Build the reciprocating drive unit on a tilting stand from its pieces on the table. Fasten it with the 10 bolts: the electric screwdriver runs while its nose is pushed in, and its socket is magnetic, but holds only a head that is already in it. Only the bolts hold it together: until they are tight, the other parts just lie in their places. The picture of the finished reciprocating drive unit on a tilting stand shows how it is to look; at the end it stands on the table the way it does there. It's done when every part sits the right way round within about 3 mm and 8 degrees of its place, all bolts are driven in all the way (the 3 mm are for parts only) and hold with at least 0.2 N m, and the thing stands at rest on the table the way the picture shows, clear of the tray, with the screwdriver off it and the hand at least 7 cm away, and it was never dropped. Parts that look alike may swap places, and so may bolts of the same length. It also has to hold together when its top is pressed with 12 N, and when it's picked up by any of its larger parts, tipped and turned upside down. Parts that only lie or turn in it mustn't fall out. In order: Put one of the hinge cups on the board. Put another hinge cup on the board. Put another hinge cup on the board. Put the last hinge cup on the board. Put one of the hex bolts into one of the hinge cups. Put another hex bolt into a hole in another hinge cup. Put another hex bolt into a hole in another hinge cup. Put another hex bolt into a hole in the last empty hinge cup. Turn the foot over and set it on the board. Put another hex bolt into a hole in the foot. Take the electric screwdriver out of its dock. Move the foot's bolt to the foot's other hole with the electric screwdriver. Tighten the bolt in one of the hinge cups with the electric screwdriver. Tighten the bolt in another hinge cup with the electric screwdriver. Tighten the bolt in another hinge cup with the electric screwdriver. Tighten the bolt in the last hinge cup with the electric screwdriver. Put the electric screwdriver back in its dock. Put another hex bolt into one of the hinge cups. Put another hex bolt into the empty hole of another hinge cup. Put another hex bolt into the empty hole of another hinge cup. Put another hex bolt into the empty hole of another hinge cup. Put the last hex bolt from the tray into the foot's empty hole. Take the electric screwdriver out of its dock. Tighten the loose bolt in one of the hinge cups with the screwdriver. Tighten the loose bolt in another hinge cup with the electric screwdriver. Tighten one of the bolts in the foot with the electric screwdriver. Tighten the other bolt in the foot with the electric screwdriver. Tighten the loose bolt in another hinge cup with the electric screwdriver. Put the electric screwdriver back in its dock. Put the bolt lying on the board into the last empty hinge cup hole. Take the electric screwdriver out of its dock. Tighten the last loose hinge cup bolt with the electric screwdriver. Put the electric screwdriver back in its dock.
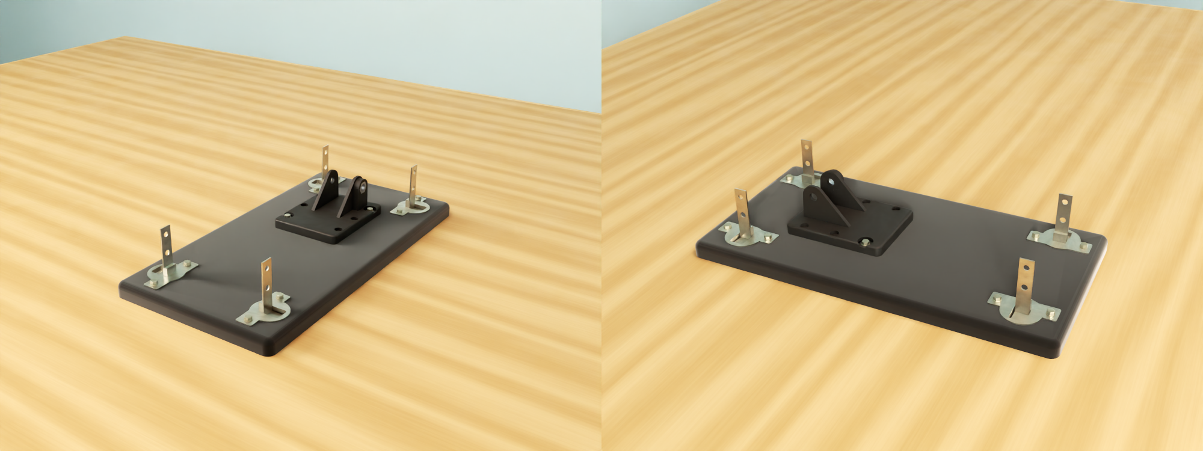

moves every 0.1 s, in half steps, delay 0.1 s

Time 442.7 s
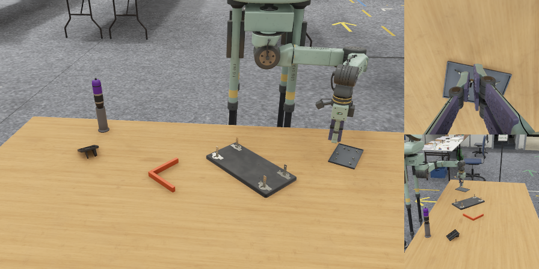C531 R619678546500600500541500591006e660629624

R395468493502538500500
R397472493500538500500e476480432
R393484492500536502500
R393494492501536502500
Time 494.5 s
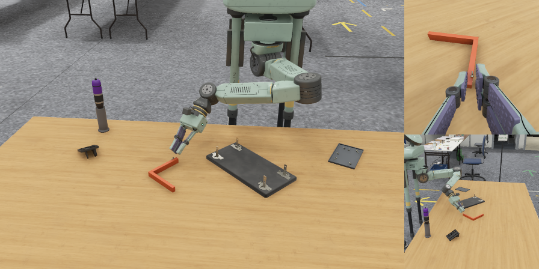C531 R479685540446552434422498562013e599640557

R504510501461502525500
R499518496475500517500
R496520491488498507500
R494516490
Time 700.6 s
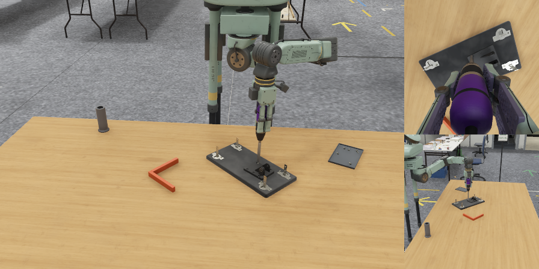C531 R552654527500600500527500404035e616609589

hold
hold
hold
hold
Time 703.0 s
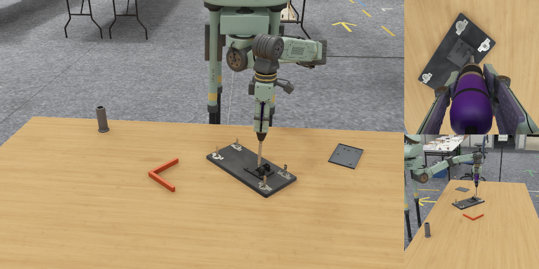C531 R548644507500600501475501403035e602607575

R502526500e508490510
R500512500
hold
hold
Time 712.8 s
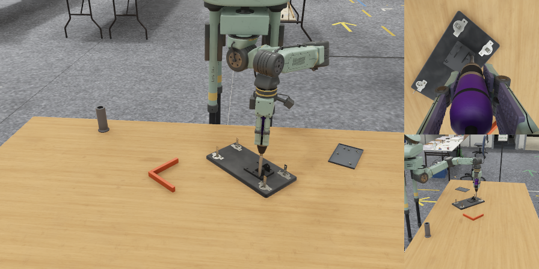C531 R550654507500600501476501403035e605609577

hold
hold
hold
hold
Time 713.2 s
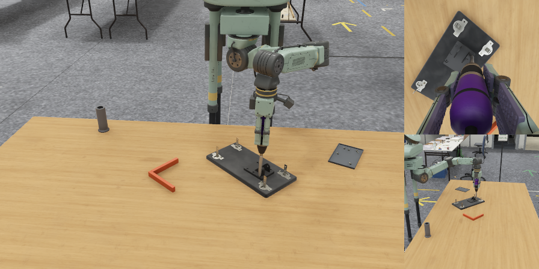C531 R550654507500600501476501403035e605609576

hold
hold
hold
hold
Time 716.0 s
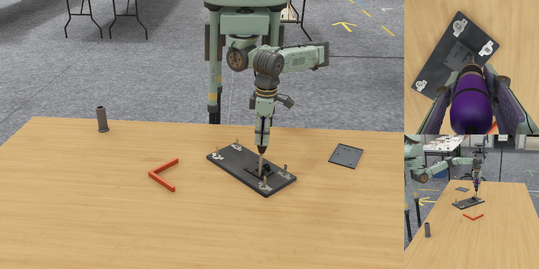C531 R550654507500600501476501403035e605609576

hold
hold
R500500502
R500504502
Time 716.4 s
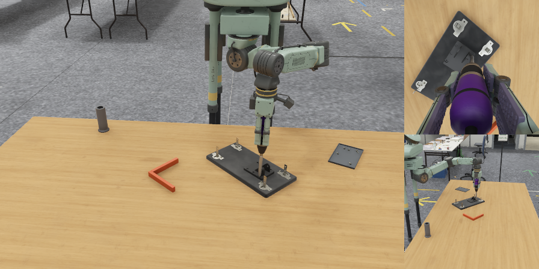C531 R550654507500600500476500403035e605609576

R500508500
R502510500
R500510500
R500510500
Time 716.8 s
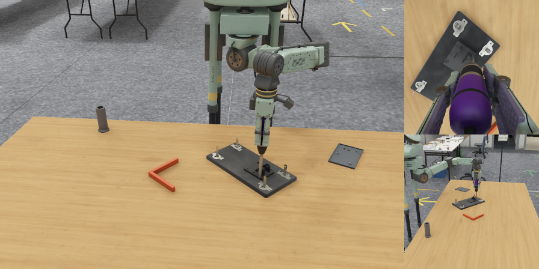C531 R550655507501600500476500403035e605609577

hold
hold
R502508500
hold
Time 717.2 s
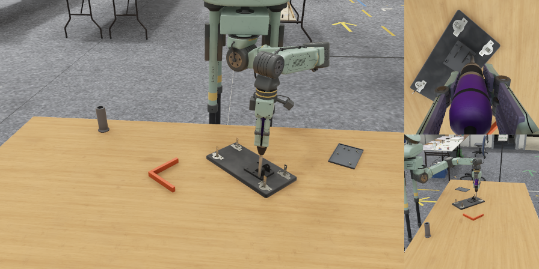C531 R550655507500600500476500403035e605610576

hold
R500504502
R500500500500502498500
R498496500
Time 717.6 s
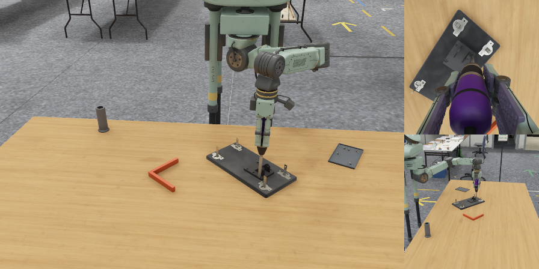C531 R550655507500600500476500403035e605610577

R500496500
R500496500
hold
hold
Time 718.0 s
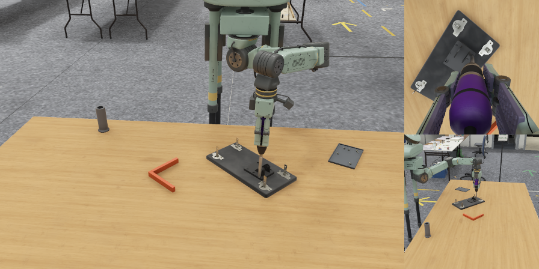C531 R550654507500600500475500403035e605609576

hold
hold
hold
hold
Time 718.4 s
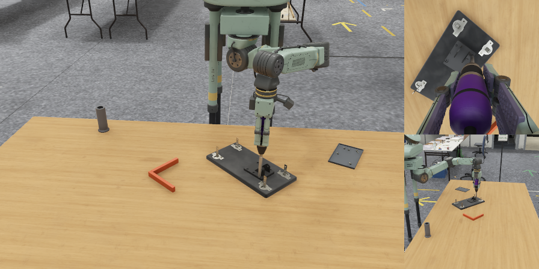C531 R550654507500600500475500403035e605609576

R502496500
hold
hold
hold
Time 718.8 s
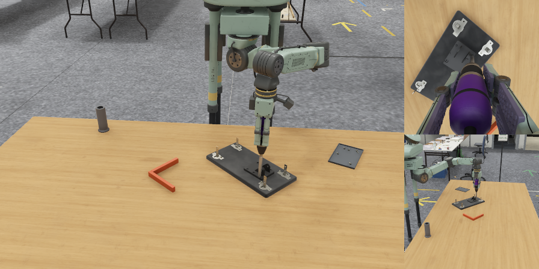C531 R550654507500600500475500403035e605609576

hold
hold
hold
hold
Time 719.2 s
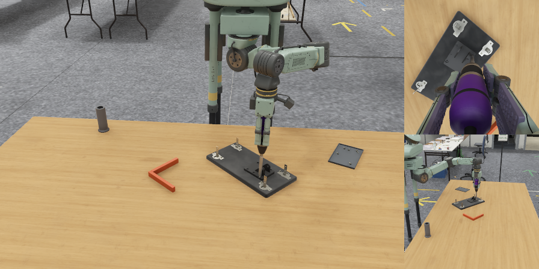C531 R550654507501600501475501403035e605609576

hold
hold
hold
hold
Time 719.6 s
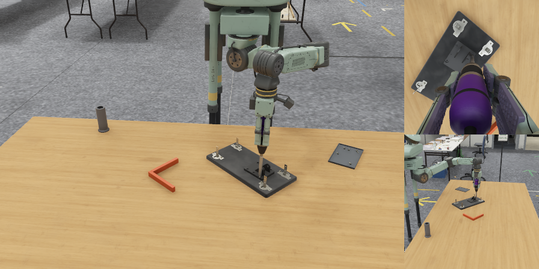C531 R550654507501600501475501403035e605609576

hold
hold
hold
hold
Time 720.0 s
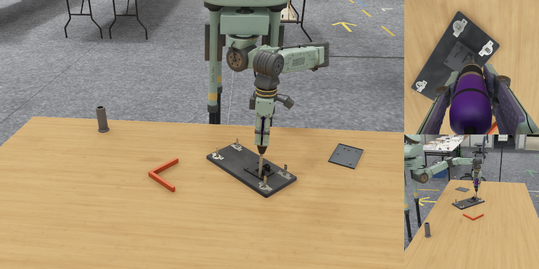C531 R550654507501600501475501403035e605609576

hold
hold
hold
hold
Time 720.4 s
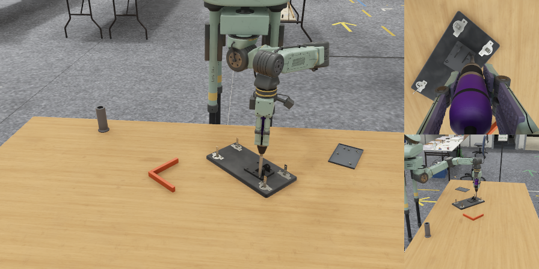C531 R550654507501600501475501403035e605609576

hold
hold
hold
hold
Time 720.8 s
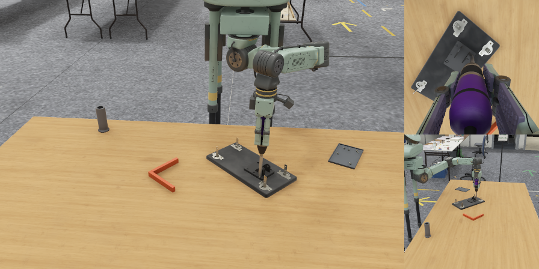C531 R550654507501600501475501403035e605609576

hold
hold
hold
hold
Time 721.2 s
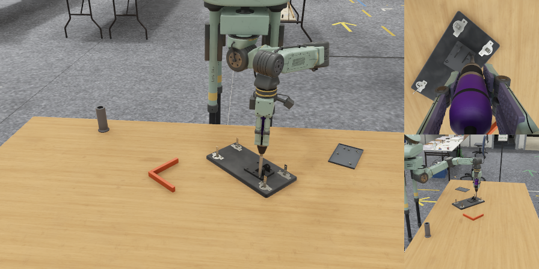C531 R550654507501600501475501403035e605609576

hold
hold
hold
hold
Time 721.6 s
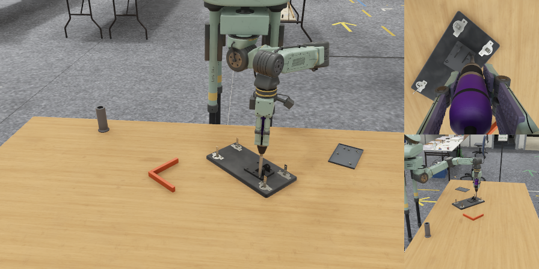C531 R550654507501600501475501403035e605609576

hold
hold
hold
hold
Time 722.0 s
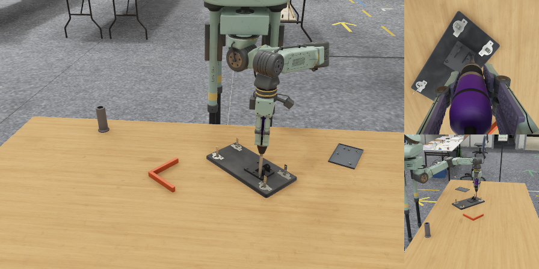C531 R550654507501600501475501403035e605609576

hold
hold
hold
hold
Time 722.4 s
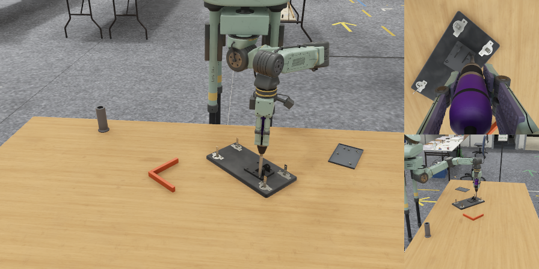C531 R550654507501600501475501403035e605609576

hold
hold
hold
hold
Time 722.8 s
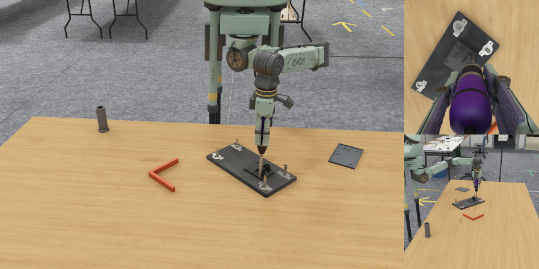C531 R550654507501600501475501403035e605609576

hold
hold
hold
hold
hold
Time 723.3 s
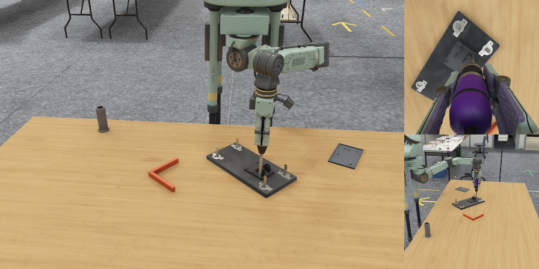C531 R550654507501600501475501403035e605609576

hold
hold
hold
hold
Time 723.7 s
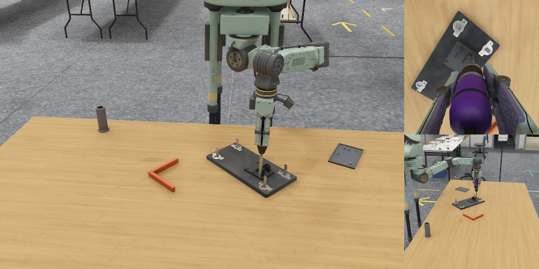C531 R550654507501600501475501403035e605609576

R498500500
R496500499
hold
hold
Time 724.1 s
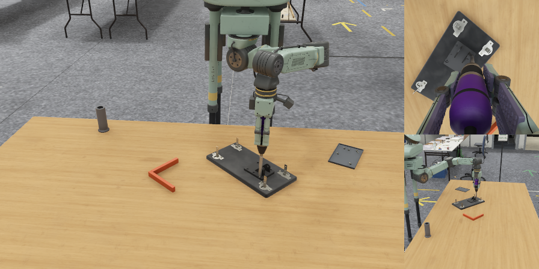C531 R550654507501600501475501403035e604609576

hold
hold
hold
hold
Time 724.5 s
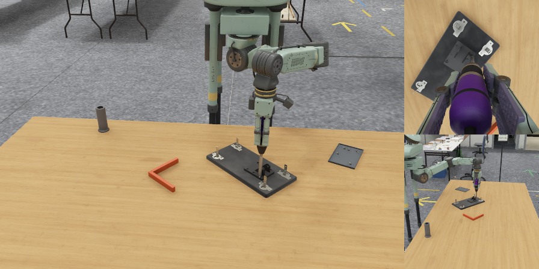C531 R550654507501600501475501403035e604609576

hold
hold
hold
hold
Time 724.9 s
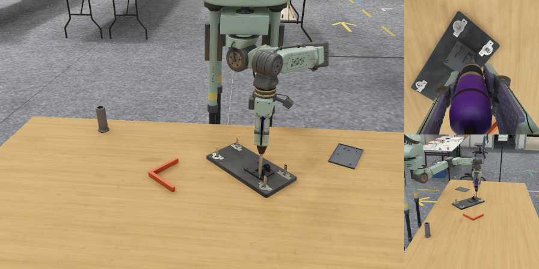C531 R550654507501600501475501403035e604609576

hold
hold
hold
hold
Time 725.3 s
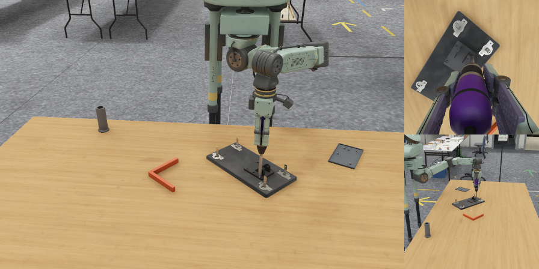C531 R550654507501600501475501403035e604609576

hold
hold
hold
hold
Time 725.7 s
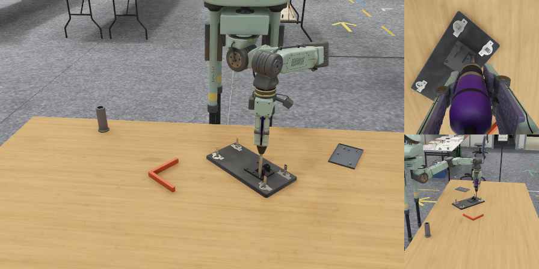C531 R550654507501600501475501403035e604609576

hold
hold
hold
hold
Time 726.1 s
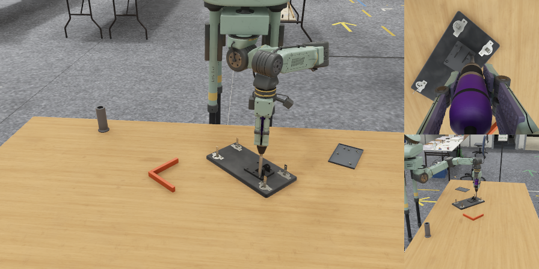C531 R550654507501600501475501403035e604609576

hold
hold
hold
hold
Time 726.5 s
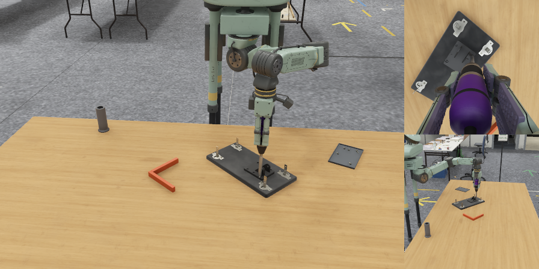C531 R550654507501600501475501403035e604609576

hold
hold
hold
hold
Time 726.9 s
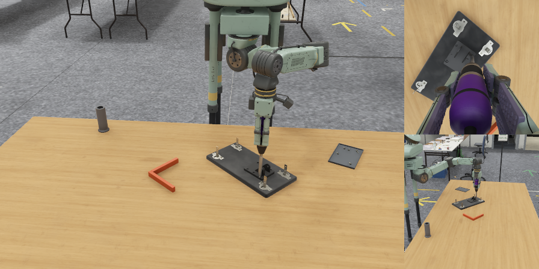C531 R550654507501600501475501403035e604609576

hold
hold
hold
hold
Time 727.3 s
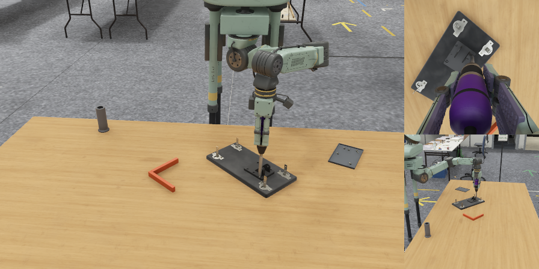C531 R550654507501600501475501403035e604609576

hold
hold
hold
hold
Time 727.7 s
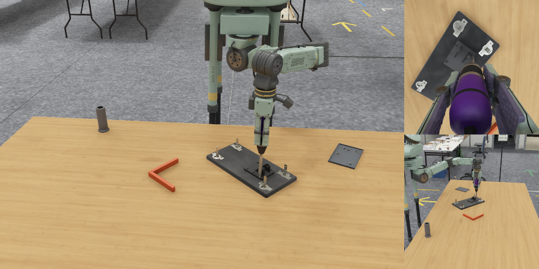C531 R550654507501600501475501403035e604609576

hold
hold
hold
hold
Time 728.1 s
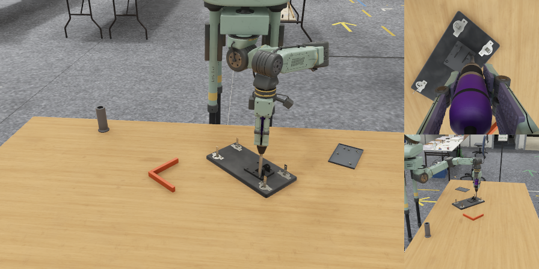C531 R550654507501600501475501403035e604609576

hold
hold
hold
hold
